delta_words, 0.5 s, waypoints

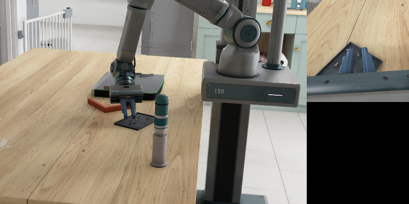R -55 545 1624, 18 50 -85, -98 1 -20, 16. Base. Camera 581, 1 29 96, 100 -4 0

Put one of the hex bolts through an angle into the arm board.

R down 7 tipnear 1 ccw 1 B500500500
